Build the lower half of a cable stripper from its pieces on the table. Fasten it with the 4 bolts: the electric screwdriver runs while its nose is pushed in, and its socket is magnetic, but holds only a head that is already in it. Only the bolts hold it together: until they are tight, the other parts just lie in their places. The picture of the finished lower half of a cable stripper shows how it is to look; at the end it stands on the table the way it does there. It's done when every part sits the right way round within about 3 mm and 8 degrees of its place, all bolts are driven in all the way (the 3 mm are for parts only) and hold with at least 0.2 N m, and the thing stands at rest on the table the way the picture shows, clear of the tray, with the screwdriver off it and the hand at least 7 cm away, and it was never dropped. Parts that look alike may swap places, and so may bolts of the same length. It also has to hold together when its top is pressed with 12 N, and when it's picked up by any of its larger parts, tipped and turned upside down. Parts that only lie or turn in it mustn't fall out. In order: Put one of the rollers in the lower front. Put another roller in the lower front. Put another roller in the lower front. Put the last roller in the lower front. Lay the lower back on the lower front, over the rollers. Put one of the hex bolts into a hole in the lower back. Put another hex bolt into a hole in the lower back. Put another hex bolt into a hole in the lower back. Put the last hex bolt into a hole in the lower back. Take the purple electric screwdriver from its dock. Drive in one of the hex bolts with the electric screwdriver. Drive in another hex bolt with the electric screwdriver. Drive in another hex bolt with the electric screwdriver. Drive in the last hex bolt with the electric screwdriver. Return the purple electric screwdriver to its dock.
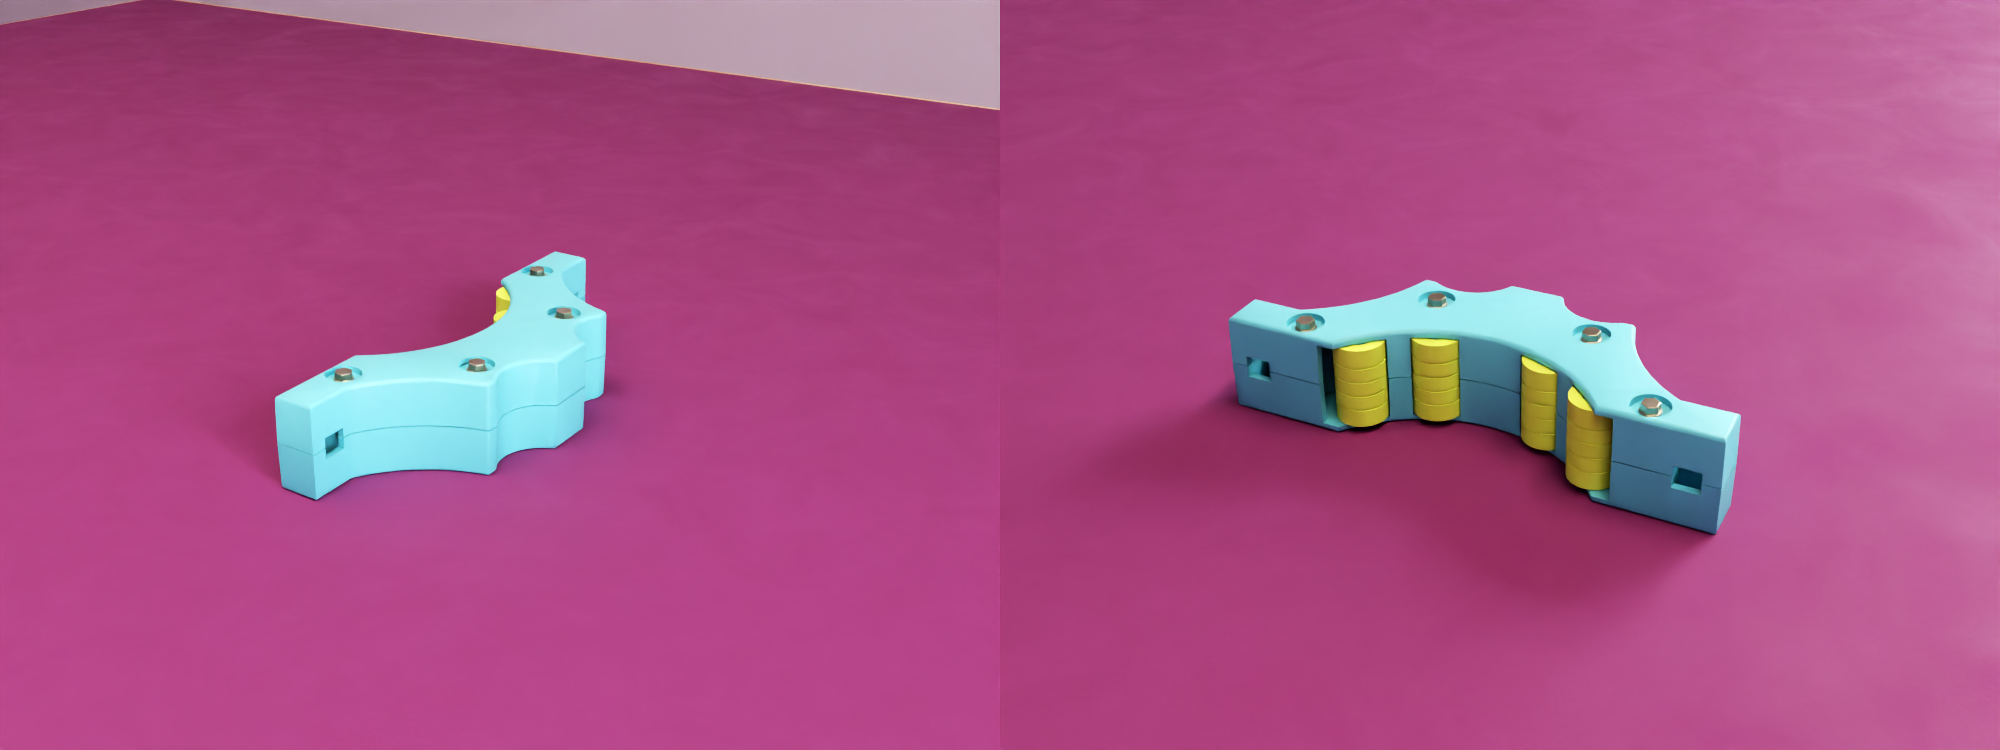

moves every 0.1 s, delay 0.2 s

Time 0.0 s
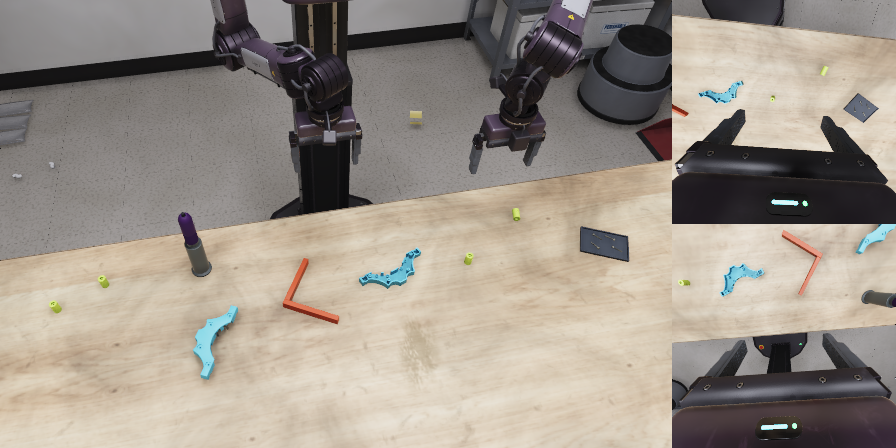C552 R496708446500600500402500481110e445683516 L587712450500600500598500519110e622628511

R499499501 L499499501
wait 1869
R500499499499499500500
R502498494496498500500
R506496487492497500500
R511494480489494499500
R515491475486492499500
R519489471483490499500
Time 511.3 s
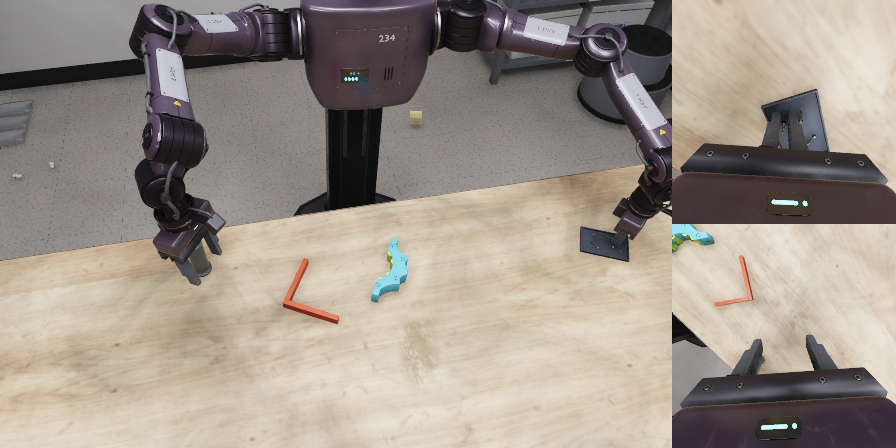C552 R441715388516598493460500408062e421646468 L675778450497600502437500422011e645681510

hold
hold
L499500501
hold
hold
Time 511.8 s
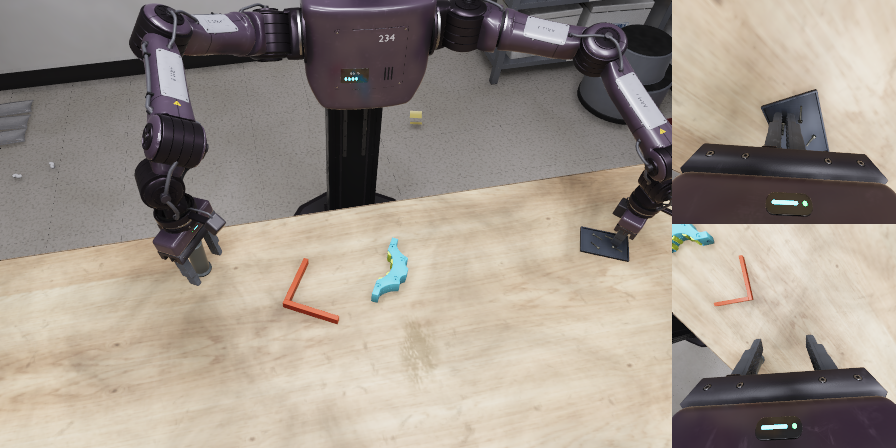C552 R441716388516598493460500408062e421646468 L675778450497600502437499422006e646681510

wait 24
L499498501
L498494501500501500500
L493488500501504501500
L485484498501508504500
L473482497501514508500
L462481496502520511500
L454481496501526514500e494488485
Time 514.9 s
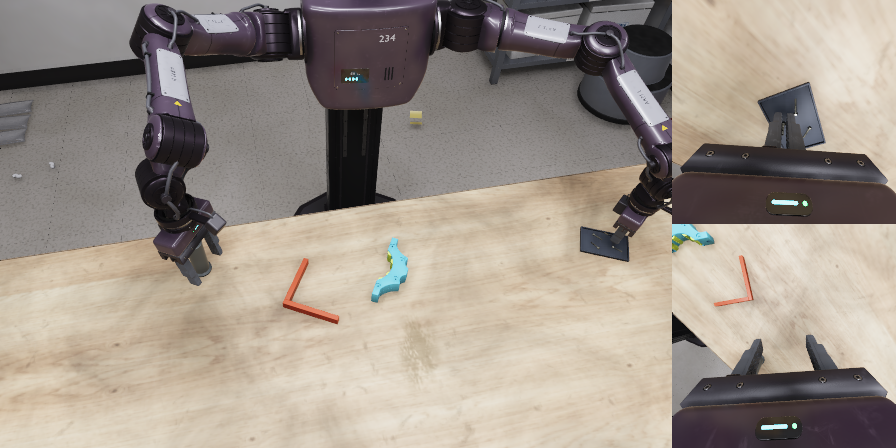C552 R441715388516598493460500408062e421646468 L672774449494600503432498427006e646680510

L448482495499529516500
L445482495498530518500e492488482
L444483495496530519500
L444483494494529519500e491489481
L443486496493529520500
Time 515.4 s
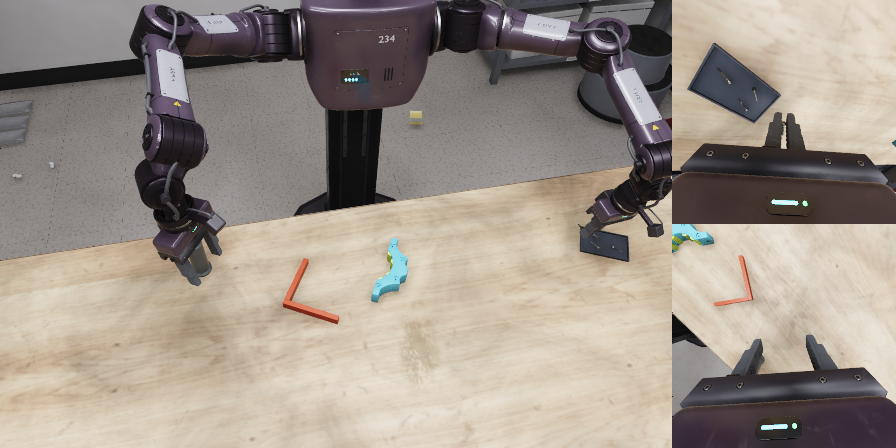C552 R441716388516598493460500408062e421646468 L647765446471595511409476467006e644675505

L443490495491528521500e489495480
R499501502500501500500 L443492494489527522500
L443491494487526523500
L444492497486525524500
L445493497484524524500
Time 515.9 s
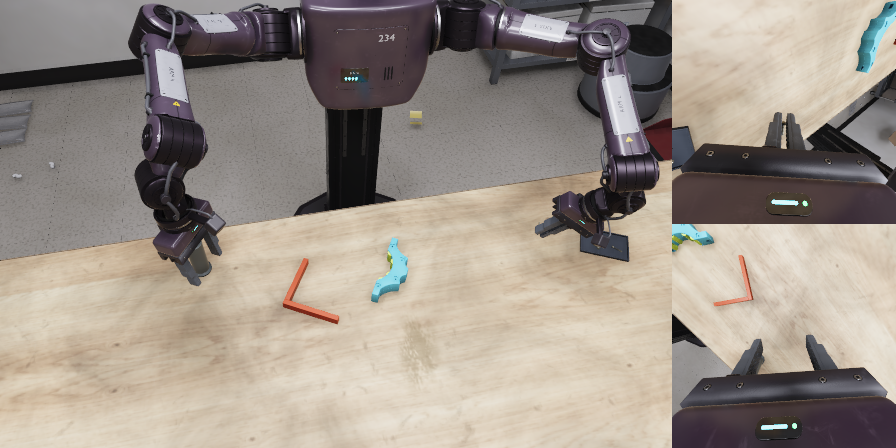C552 R441716388516598493459500409062e421646468 L616758441446582519421442522006e639671497

L444493495483522524500
L444494495481520524500
L446496496480518525500
L447498495479517525500
L447501493479515525500
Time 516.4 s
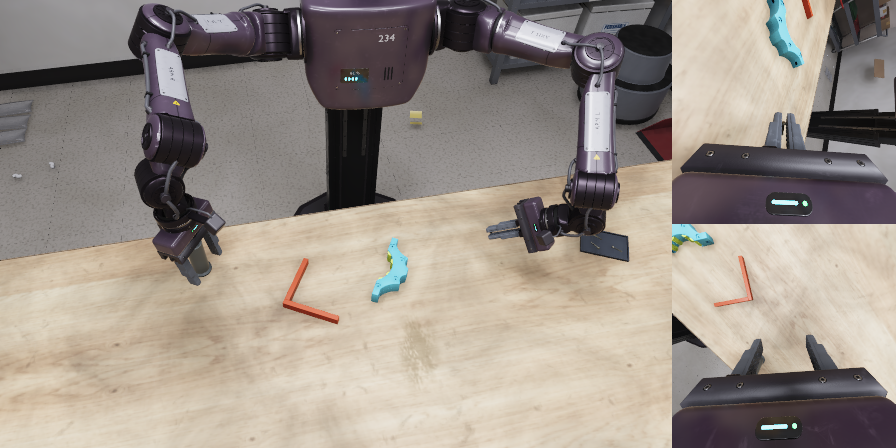C552 R441715388516598493459500409062e421646468 L586754438424560527471433568006e636675490

L447503492478513526500
L448505493477511526500
L451507494477508525500
L454508495479506523500
L463510495483504518500
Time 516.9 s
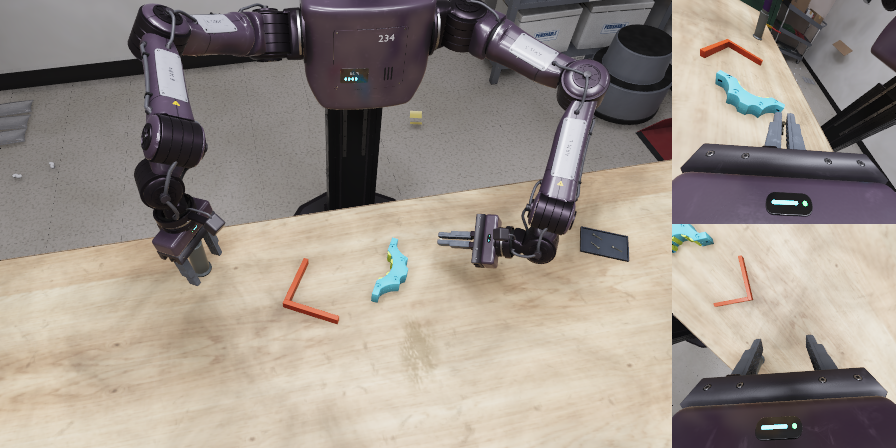C552 R441716388516598493459500409062e421646468 L557755434411532532520465592006e630687483

L473512496487502513500
L484512498492500508500
L493509500
L499505500499500501500
hold
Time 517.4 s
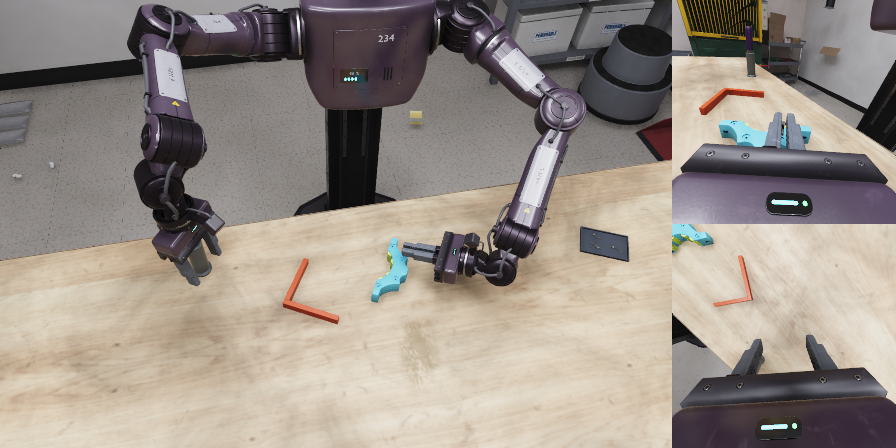C552 R441716388516598493459500409062e421646468 L539761431407514533533501594006e621700478

hold
L500500501
hold
hold
hold
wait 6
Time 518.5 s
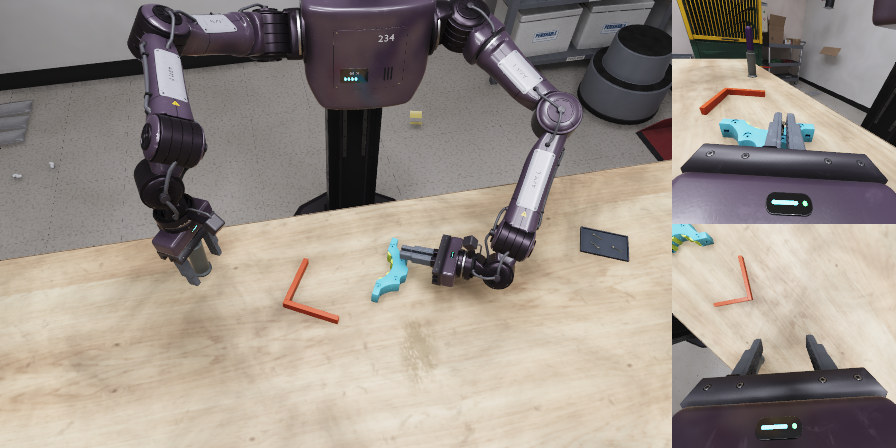C552 R441716388516598493459500409062e421646468 L538762431406513533533502594006e620701478

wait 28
L502501501
hold
L501501501
L501502501
L501502501
L500501501
L499500501
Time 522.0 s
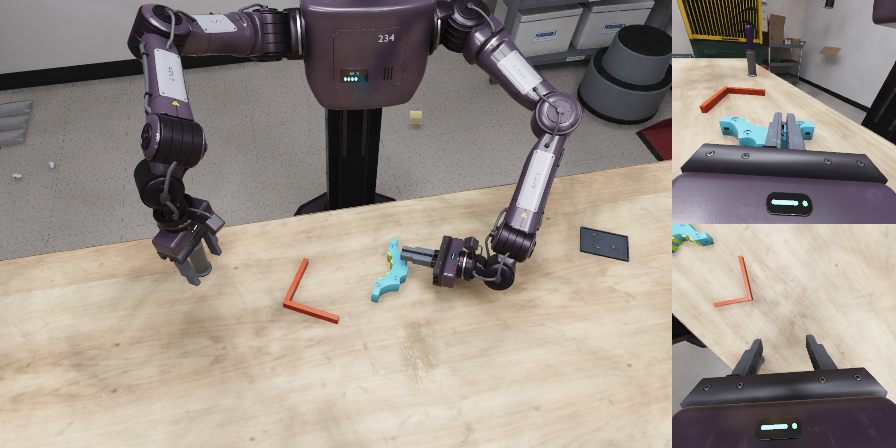C552 R441716388516598493459500409062e421646468 L539763431406513533533502594006e620702478

hold
L500501501
L501501501
L502501501
hold
L502501502
L501501503
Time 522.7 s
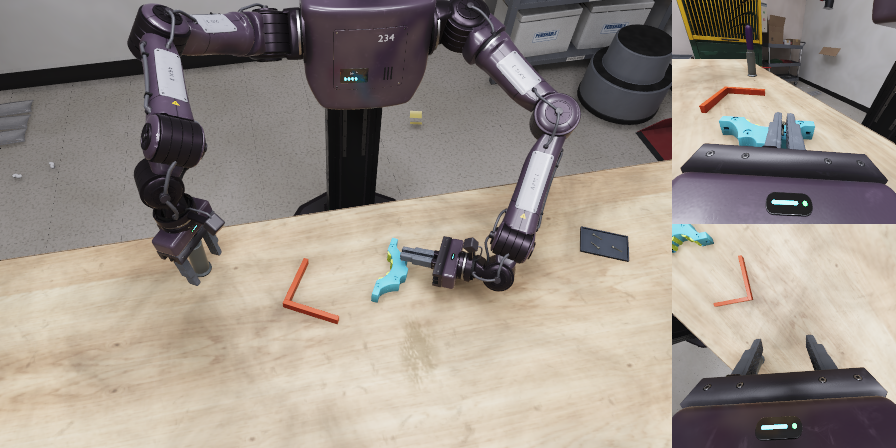C552 R441716388516598493459500409062e421646468 L539764431406513533533502594006e619702477

hold
L500502501
hold
L501501501
L502502501
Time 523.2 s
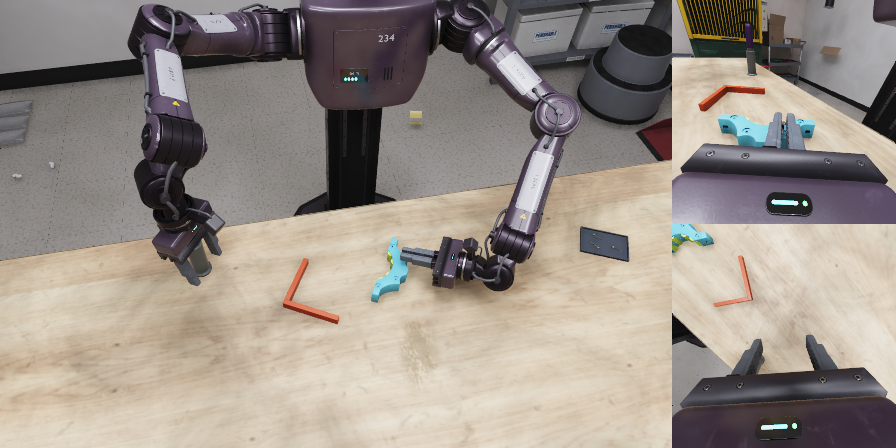C552 R441716388516598493459500409062e421646468 L539765431406513533533502594006e620702478

L501504501
L501504501
L501504501
L500504501
L500503501
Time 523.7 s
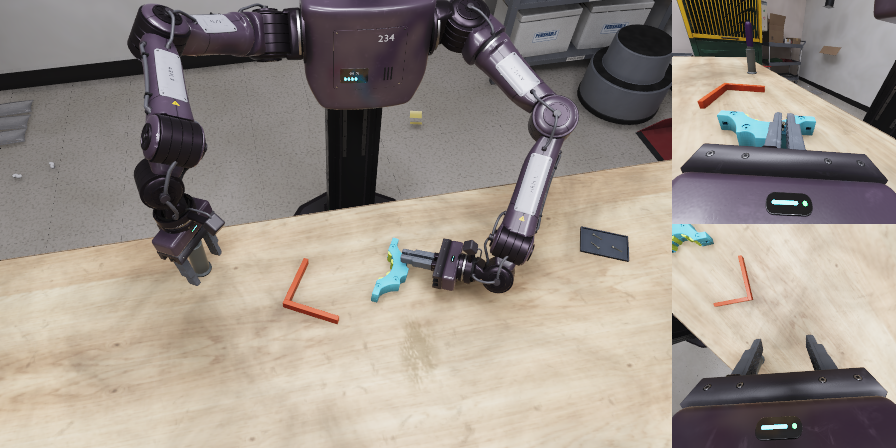C552 R441716388516598493459500409062e421646468 L539766431406513533533502594006e619703477

L500501501
hold
hold
hold
hold
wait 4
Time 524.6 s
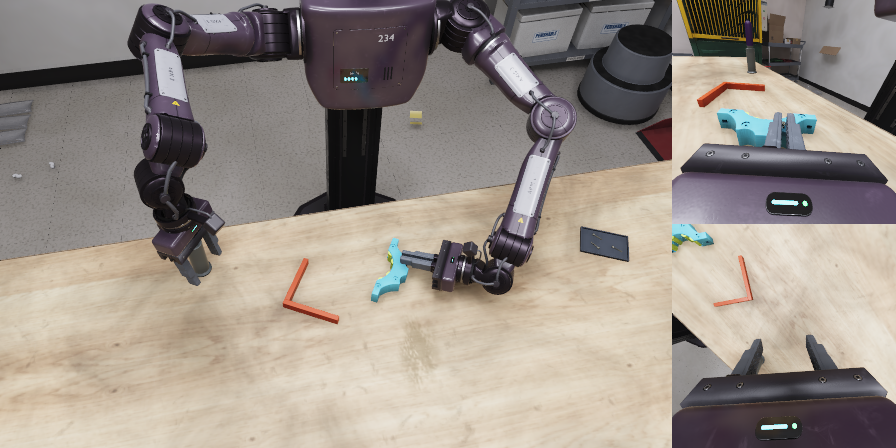C552 R441716388516598493459500409062e421646468 L539767431406513533533502594006e618704477

hold
hold
hold
hold
hold
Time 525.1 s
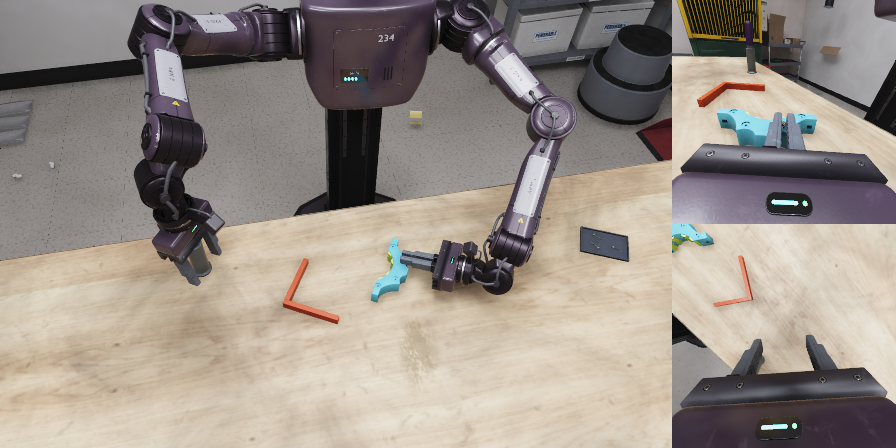C552 R441716388516598493459500409062e421646468 L539767431406513533533502594006e618704477

hold
hold
hold
hold
hold
L501501501500500499514
L501501501500500499510
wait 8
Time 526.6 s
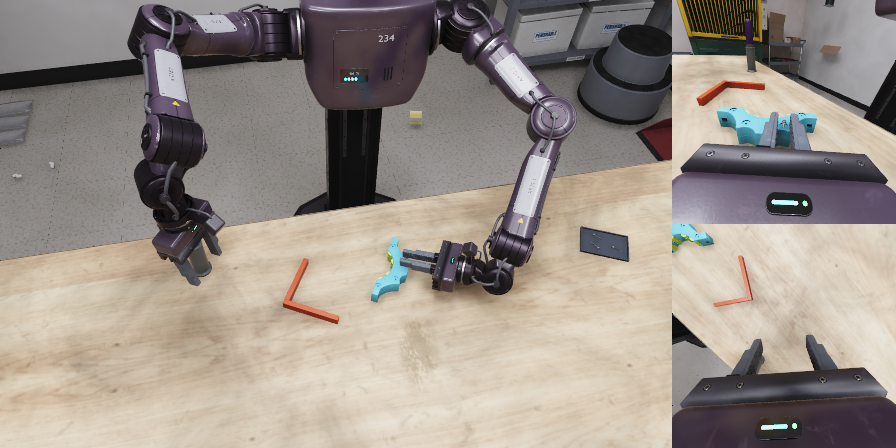C552 R441716388516598493459500409062e421646468 L539768431407513533533501594016e618704477

hold
hold
hold
hold
hold
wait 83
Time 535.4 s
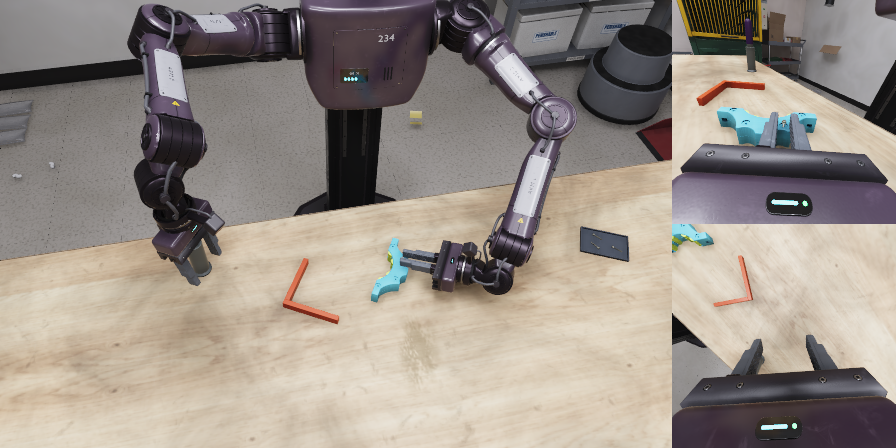C552 R441716388516598493459500409062e421646468 L539768431407514533533501594016e618704477

hold
hold
hold
hold
hold
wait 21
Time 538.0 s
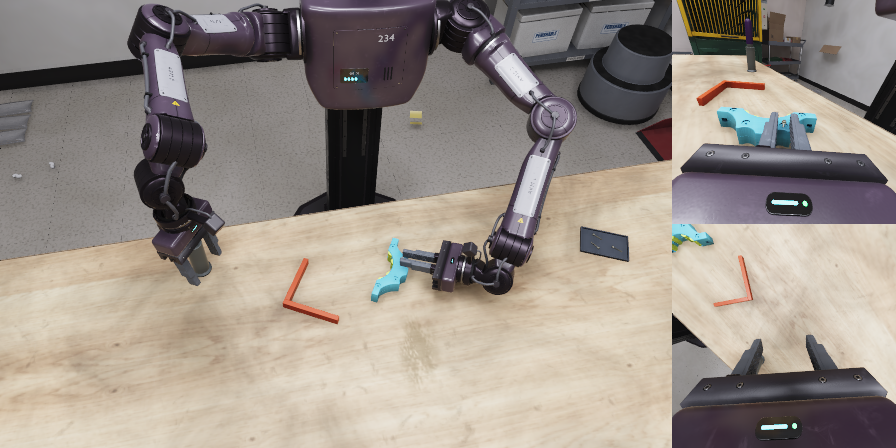C552 R441716388516598493459500409062e421646468 L539768431407514533533501594016e618704477

L500498501
L500495502
L503491503501499499500
L510488507505499495500
L518486513509499491500
L527488519514497486500
L535490524518496482500
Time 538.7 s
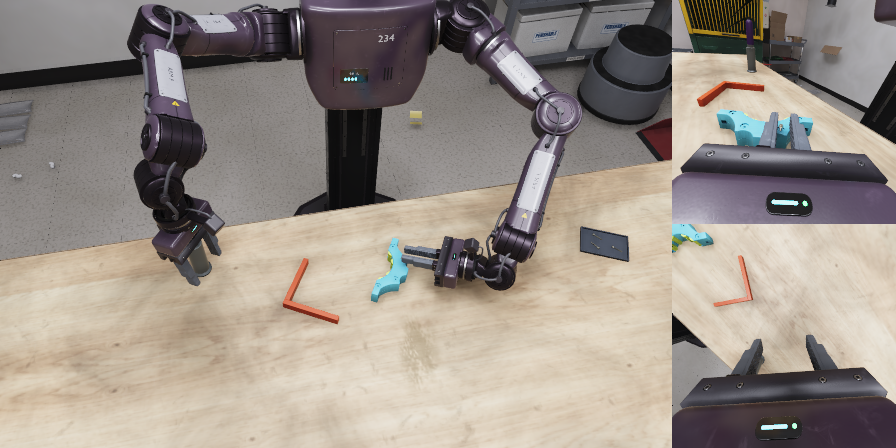C552 R441716388516598493459500409062e421646468 L541765432407516532532497595016e621701478

L540492527520494480500
L542494528521493478500
L545495527522491477500
L546496524522490477500
L547500521522488476500e510486516
